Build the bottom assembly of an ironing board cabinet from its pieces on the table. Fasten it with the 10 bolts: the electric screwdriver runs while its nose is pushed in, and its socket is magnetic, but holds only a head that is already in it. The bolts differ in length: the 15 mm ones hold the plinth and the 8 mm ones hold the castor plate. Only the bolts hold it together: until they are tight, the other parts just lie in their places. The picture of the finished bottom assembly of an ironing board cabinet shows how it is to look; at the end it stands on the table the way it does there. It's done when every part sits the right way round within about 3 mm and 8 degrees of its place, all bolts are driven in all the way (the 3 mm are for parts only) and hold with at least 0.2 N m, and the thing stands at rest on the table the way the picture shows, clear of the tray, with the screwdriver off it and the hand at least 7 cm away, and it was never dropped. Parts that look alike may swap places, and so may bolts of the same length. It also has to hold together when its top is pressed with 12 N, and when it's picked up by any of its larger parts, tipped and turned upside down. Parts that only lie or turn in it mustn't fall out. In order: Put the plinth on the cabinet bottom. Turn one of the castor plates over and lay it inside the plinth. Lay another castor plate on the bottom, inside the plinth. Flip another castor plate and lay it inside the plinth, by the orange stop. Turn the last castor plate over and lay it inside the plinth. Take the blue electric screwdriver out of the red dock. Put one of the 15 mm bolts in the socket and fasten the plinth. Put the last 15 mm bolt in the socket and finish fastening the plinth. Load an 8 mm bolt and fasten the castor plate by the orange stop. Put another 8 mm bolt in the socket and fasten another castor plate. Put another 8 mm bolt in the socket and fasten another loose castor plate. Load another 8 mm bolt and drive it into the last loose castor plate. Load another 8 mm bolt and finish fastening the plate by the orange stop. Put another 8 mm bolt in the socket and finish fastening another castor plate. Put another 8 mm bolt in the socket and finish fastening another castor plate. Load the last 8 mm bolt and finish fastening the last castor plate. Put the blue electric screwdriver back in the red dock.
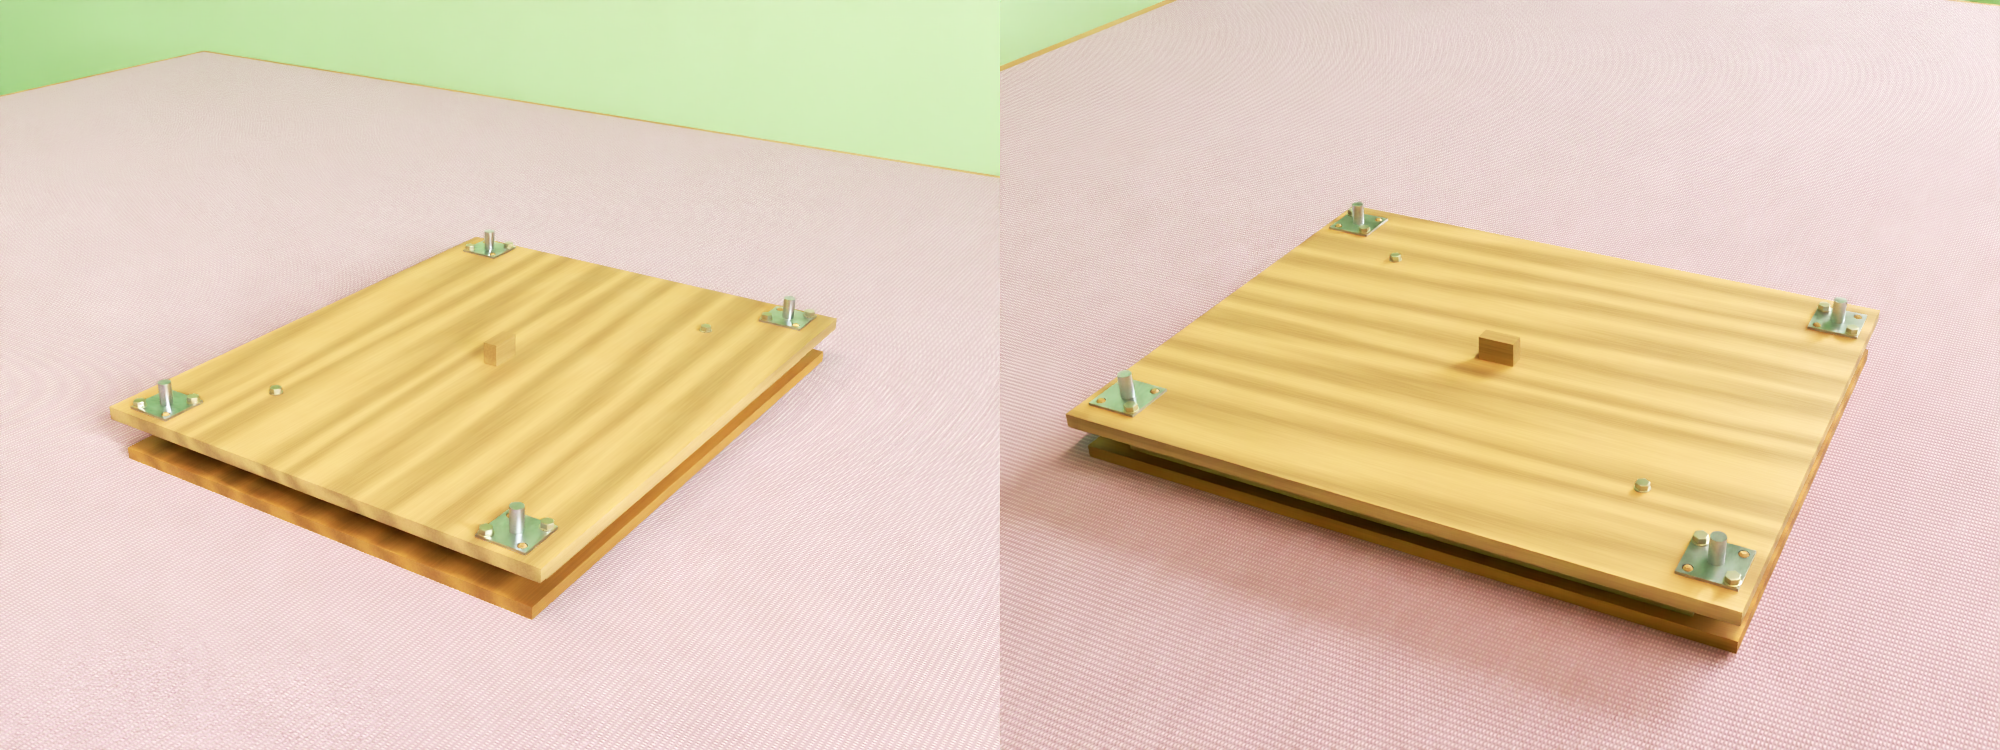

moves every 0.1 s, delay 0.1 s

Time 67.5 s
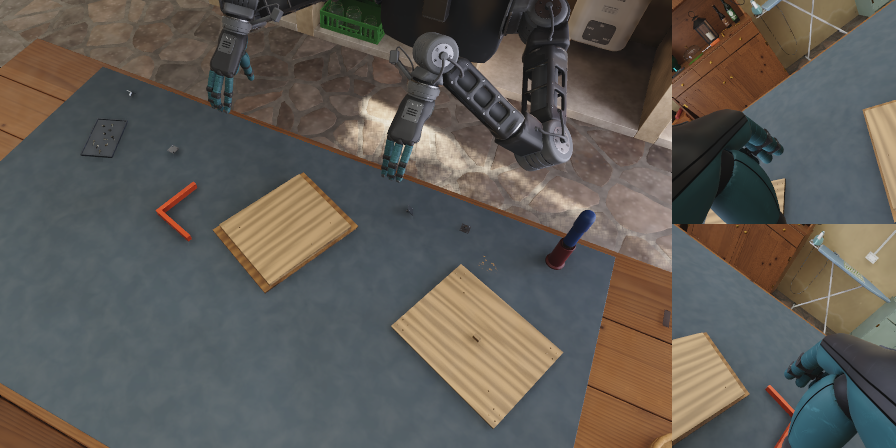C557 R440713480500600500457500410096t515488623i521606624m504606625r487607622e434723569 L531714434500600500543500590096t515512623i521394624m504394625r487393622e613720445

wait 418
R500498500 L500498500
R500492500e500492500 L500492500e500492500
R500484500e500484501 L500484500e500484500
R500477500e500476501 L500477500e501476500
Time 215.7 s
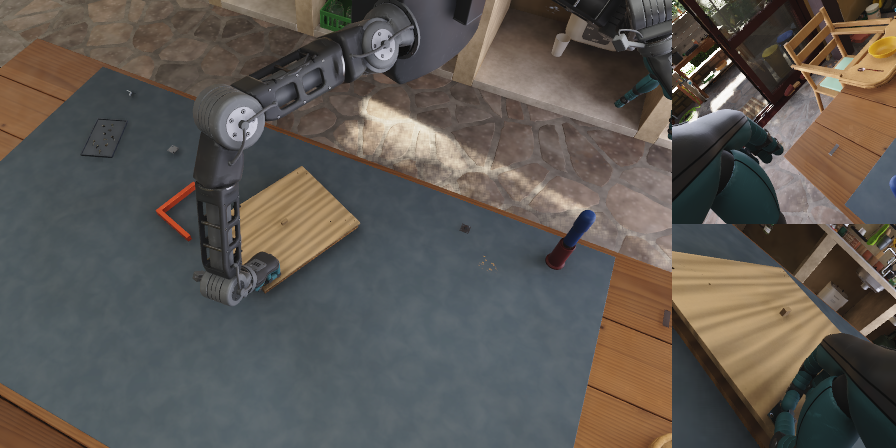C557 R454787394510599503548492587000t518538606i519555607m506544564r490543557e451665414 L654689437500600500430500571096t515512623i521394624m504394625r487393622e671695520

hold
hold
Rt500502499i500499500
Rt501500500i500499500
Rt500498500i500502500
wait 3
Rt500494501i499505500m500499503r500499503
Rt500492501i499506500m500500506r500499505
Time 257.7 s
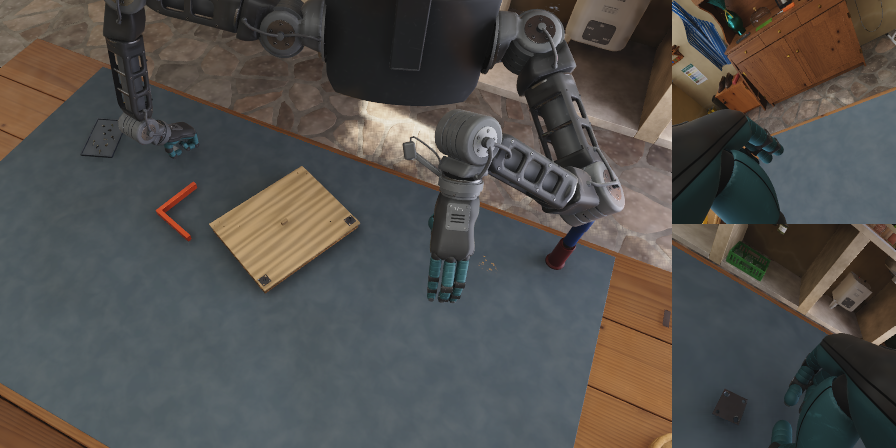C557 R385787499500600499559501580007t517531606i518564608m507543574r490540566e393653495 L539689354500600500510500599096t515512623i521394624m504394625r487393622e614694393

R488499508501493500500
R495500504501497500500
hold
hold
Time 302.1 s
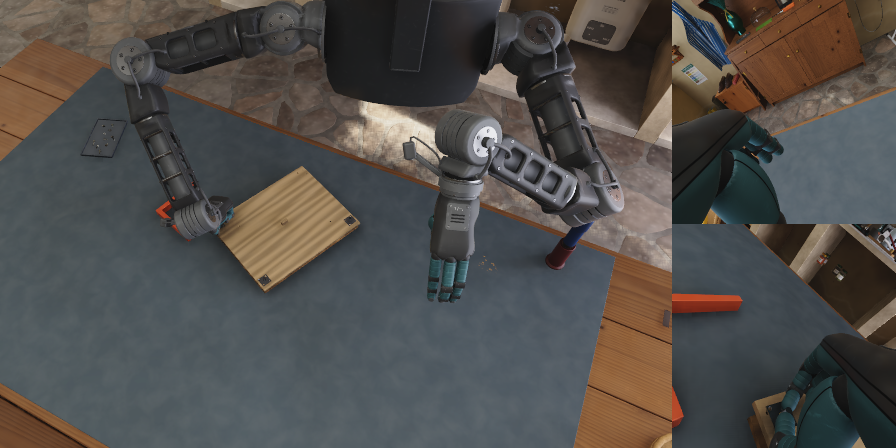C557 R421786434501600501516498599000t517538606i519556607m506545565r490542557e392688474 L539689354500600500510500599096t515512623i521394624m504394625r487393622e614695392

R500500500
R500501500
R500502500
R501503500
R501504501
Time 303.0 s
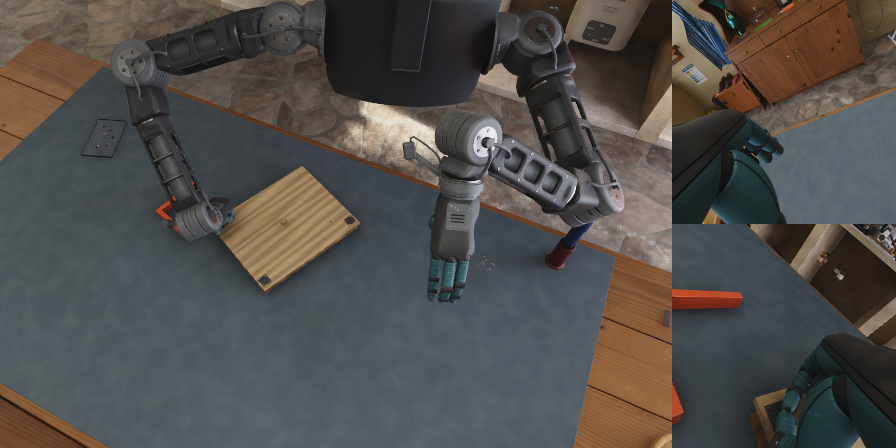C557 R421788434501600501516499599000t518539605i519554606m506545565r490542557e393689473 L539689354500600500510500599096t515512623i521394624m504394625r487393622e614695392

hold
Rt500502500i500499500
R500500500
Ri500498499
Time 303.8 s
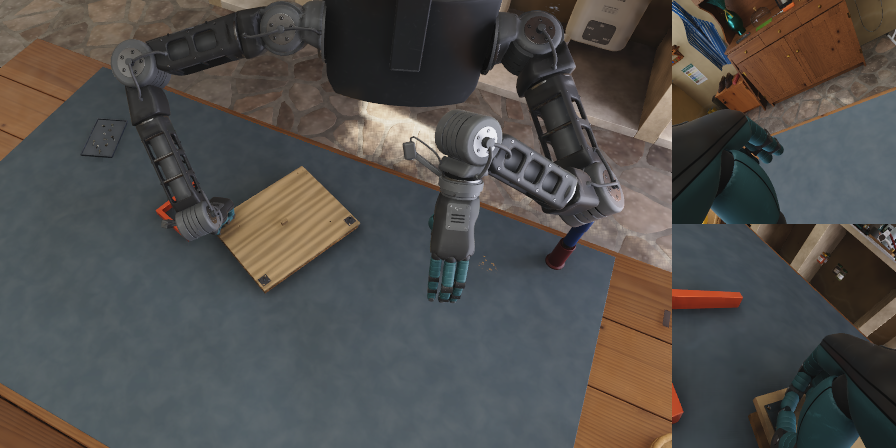C557 R421788434501600501516499599000t518541605i519553606m506545565r490542557e393689473 L539689354500600500510500599096t515512623i521394624m504394625r487393622e614695392

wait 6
R500501501
Ri500498499
hold
R500501500
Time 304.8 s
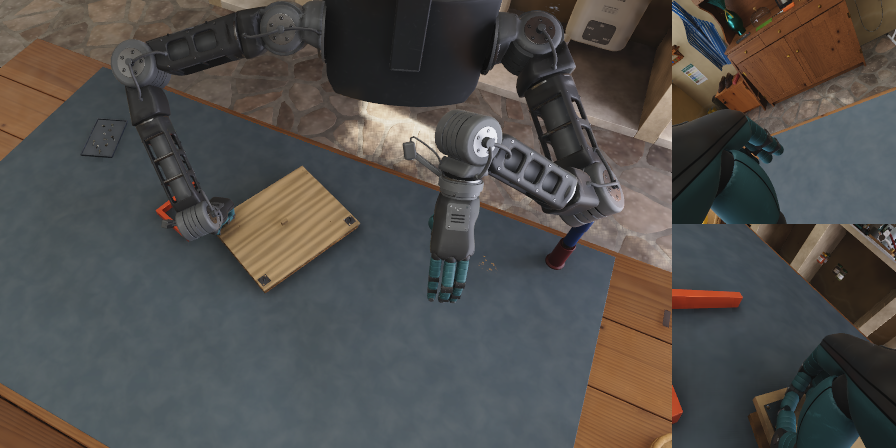C557 R421788434501600501516499599000t518541605i519552606m506545565r490542557e393689473 L539689354500600500510500599096t515512623i521394624m504394625r487393622e614695392

hold
Ri500499500
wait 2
Rt500501500
Rt500500499i500499500
Rt500498500i500502500
Rt500496500i499504500
hold
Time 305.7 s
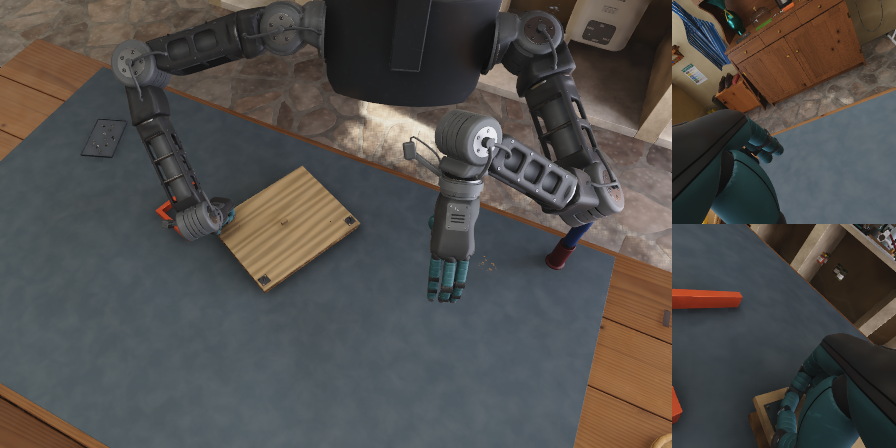C557 R421788434501600501516498599000t517541605i519553606m506545565r490542557e393689473 L539689354500600500510500599096t515512623i521394624m504394625r487393622e614695392

hold
Rt500498501
Rt500498501i499503501
Rt500492502i499509502m500499503r500499503
Rt500490502i498511502m500499505r500499505
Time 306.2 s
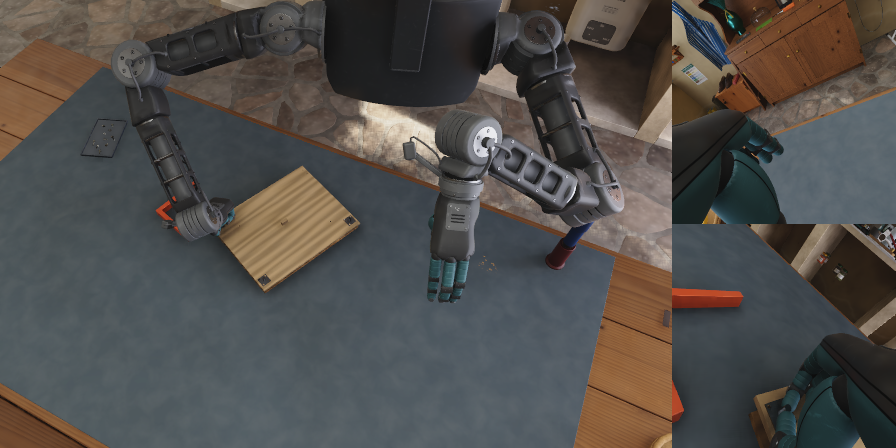C557 R421788434501600501516499599000t518538604i519555606m506545565r490542557e393689473 L539689354500600500510500599096t515512623i521394624m504394625r487393622e614695392

Rt500489503i498512503m500500506r500499505
Rt500492502i498508502m500500506r500499505
R500499500i499505502m500500505r500499504
R501495500t501504499i501495499m500500502
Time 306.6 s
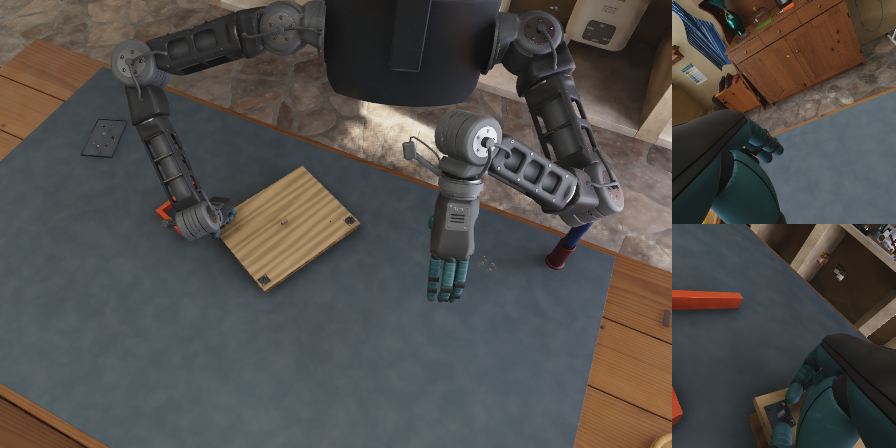C557 R421787434501600502516498599013t517527606i517567608m506544573r490540565e393688474 L539689354500600500510500599096t515512623i521394624m504394625r487393622e614695392

R502490500t501513496i502487495m500500498r500500498
R504486499499500500500t501519492i503483491m500500497
R506486498t501513495i502489495m500500497r500500497
R507488499t499492504i498508505m500500502r500500503
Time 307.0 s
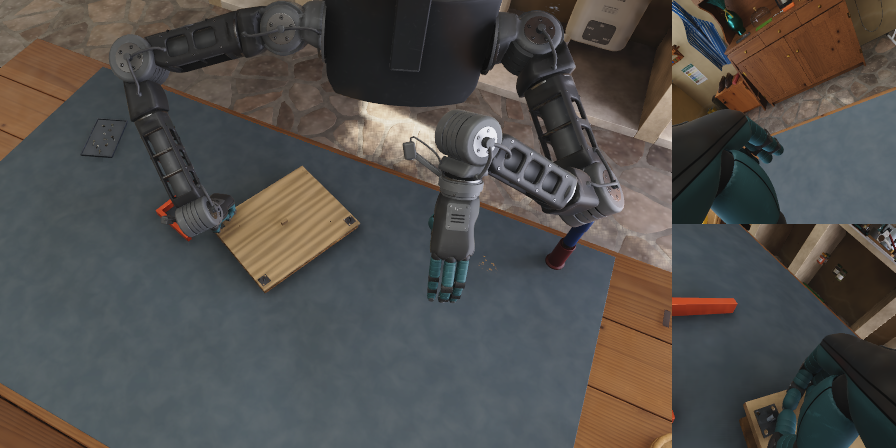C557 R423783434501600501516499599000t518541602i520554602m506544571r490540563e392687475 L539689354500600500510500599096t515512623i521394624m504394625r487393622e614695392

R505492500
R502496500
Rt500496501m500500502
Ri500501500m500500501
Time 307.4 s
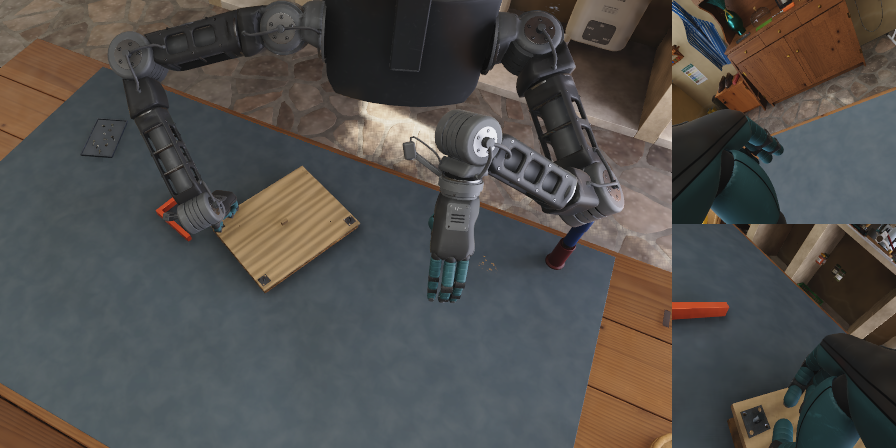C557 R424780434501600501516499599006t517532606i518562608m506544573r490540566e392685475 L539689354500600500510500599096t515512623i521394624m504394625r487393622e614695392

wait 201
B500500498
B500500488
B500500472
B500500455
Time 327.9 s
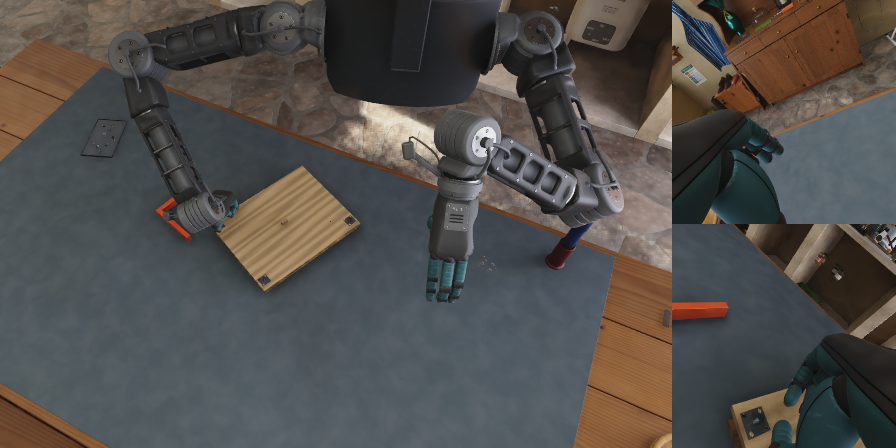C557 R424780435501600501517499599007t517531606i518563608m506544574r490540566e392685477 L538689354500600500511500599096t515512623i521394624m504394625r487393622e613695392

B500500441
B500500433
B501500431
B501500436
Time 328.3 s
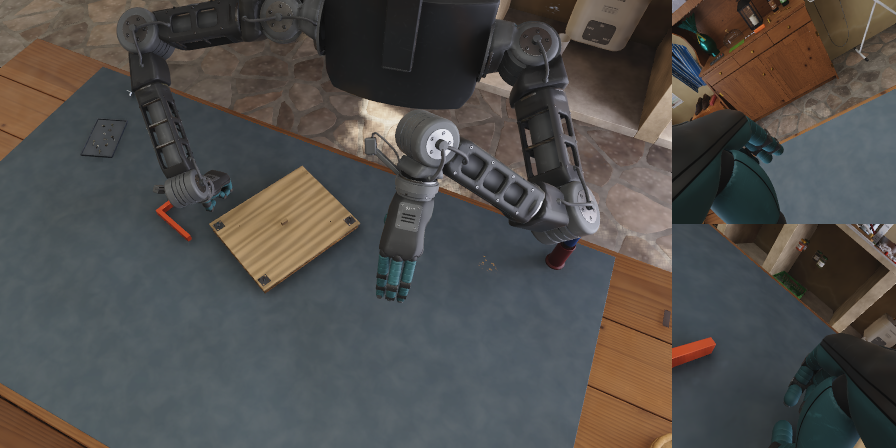C557 R417780453501600501532499595007t517531606i518563608m506544574r490540566e392685499 L517689355500600500527500596096t515512623i521394624m504394625r487393622e598695380

B500500445
B500499458
B500499475
hold
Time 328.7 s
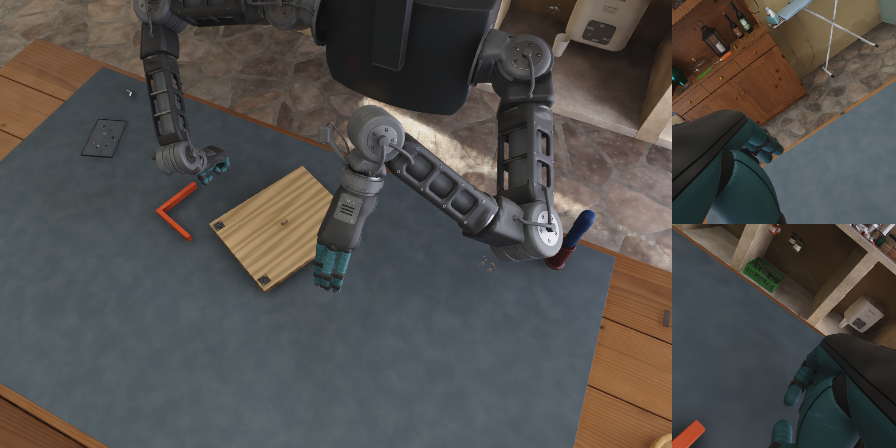C557 R414780472501600500547499588007t517531606i518563608m506544574r490540566e396685522 L496689359500600500542500591096t515512623i521394624m504394625r487393622e580695371

hold
hold
hold
hold
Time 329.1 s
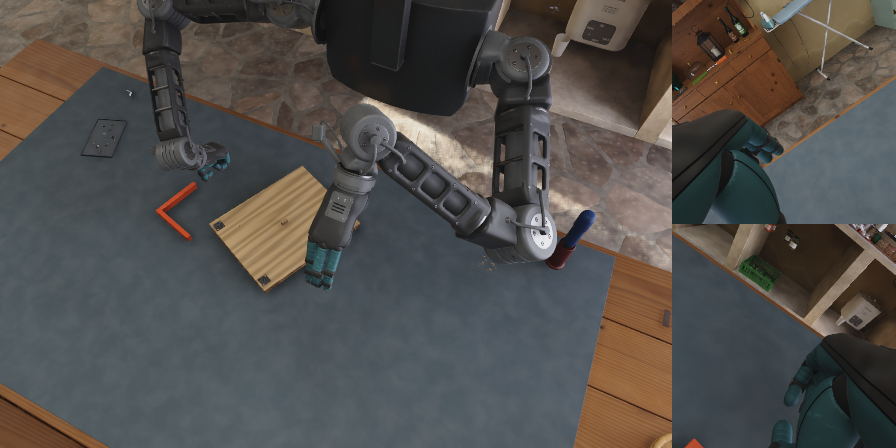C557 R414780474501600500548499588007t517531606i518563608m506544574r490540566e397685524 L494689360500600500543500590096t515512623i521394624m504394625r487393622e578695371

hold
hold
hold
hold
hold
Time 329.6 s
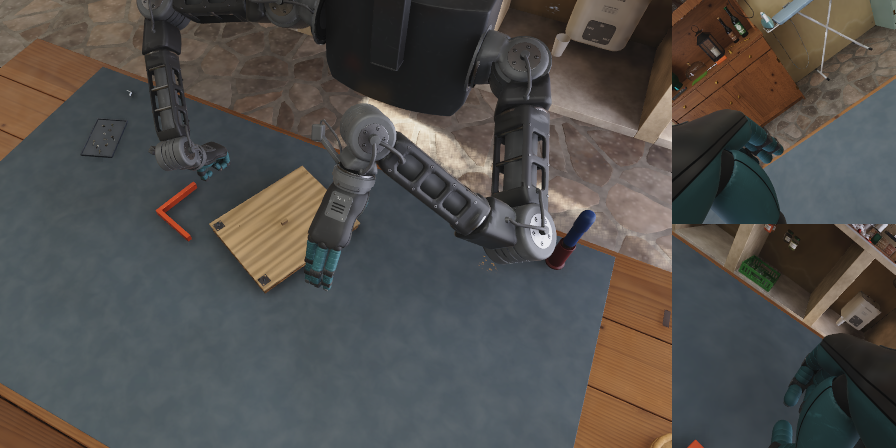C557 R413780474501600500548499588007t517531606i518563608m506544574r490540566e397685524 L494689360500600500543500590096t515512623i521394624m504394625r487393622e578695371

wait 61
R499500500500501500500
R491501498499506501500
R480503495499514502500t500499500i500501500
R467505494498522503500
R457506493497528503500t500499500
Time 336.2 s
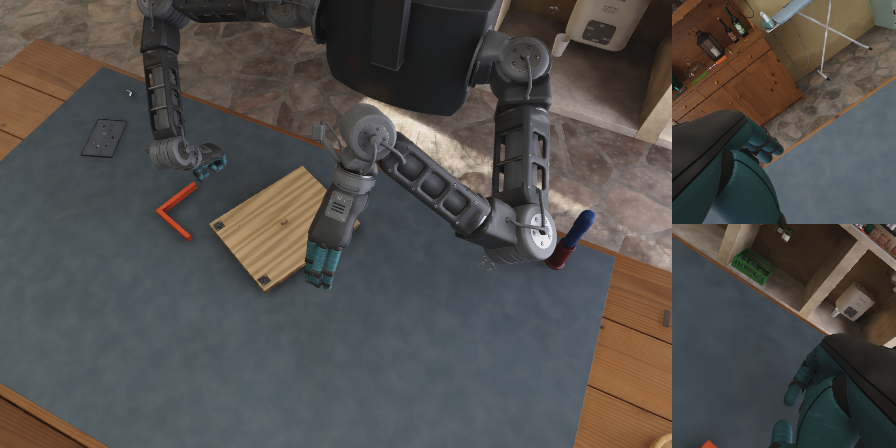C557 R410781473499600500556500583007t517531606i518563608m506544574r490540566e397685524 L494689360500600500543500590096t515512623i521394624m504394625r487393622e578695371

R451506493495532503500
R449506493493533503500t500499500i500501500
R448506494491531503500
R448506495489530503500t500499500
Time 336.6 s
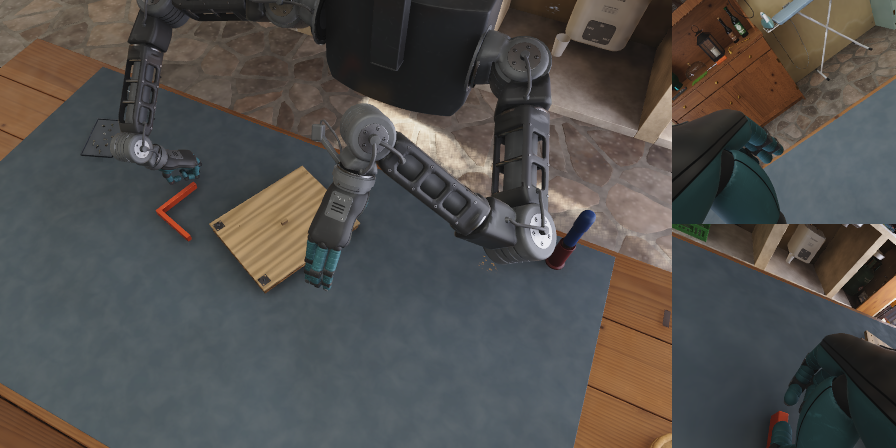C557 R390784470494600495586508551009t517530606i518564608m506544574r490540566e397684525 L494689360500600500543500590096t515512623i521394624m504394625r487393622e578695371

R447505495487528504500
R447504495486527505500t500499500i500501500
R447504496486526506500
R446504497485525507500t500499500
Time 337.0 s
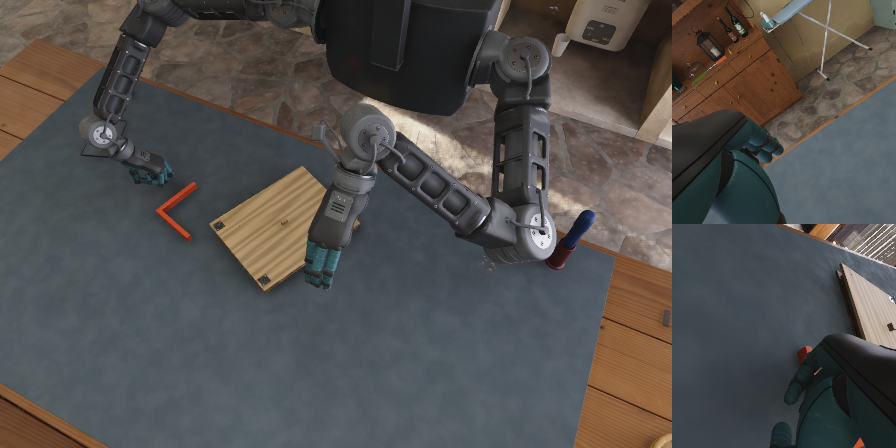C557 R368786467485597482598517509010t517529606i518565608m506544574r490540566e397683526 L494689360500600500543500590096t515512623i521394624m504394625r487393622e578695371

R446504500485524509500t500499500
R447503503485524511500t499498500i499501500
R448502505486524512500
R449502508486525513500t500499500i500502500
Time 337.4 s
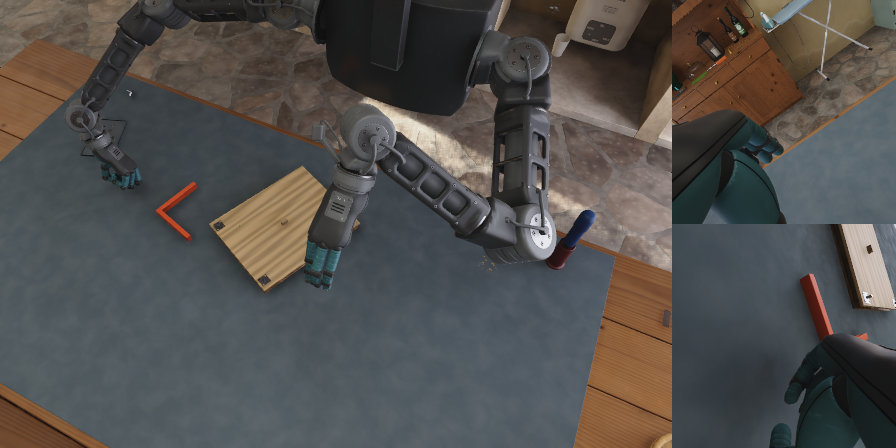C557 R345787467465589472592526470012t517528606i518566608m506544574r490540566e397685526 L494689360500600500543500590096t515512623i521394624m504394625r487393622e578695371

R451502511488527514500i500501500
R454502514489529514500t500499500i500501500
R459501516490530512500
R464500518492530511500t500498500i500501500
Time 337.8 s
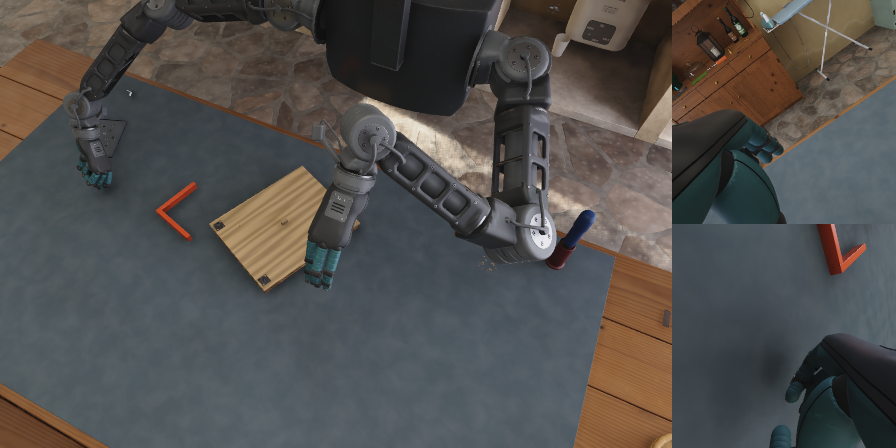C557 R323787471439576476567533433014t517527606i517567608m506544574r490540566e398687527 L494689360500600500543500590096t515512623i521394624m504394625r487393622e578695371

R469500520493531509500t500499500
R474500522493532507500t500499500i500501500
R481501524493533505500
R486501524493533503500
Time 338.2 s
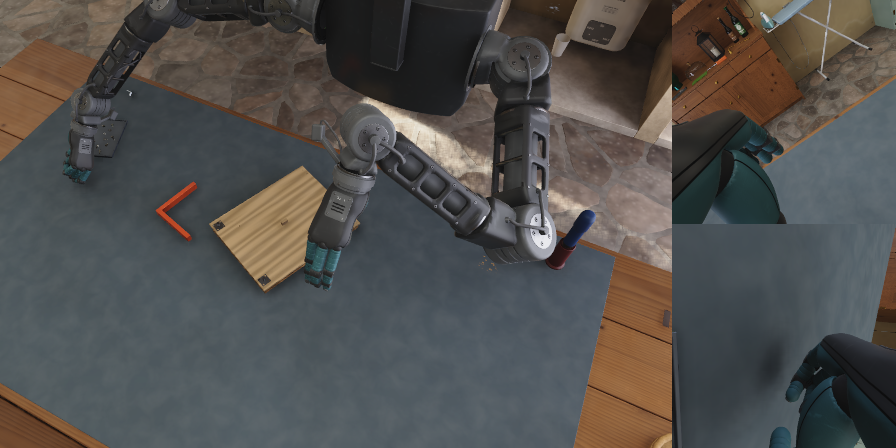C557 R308786481425566500526530408016t517525606i517568608m506544574r490540566e399688529 L494689360500600500543500590096t515512623i521394624m504394625r487393622e578695371

R491502523494530501500
R493501522494527501500
R495500524494527501500
R498500529494530500500
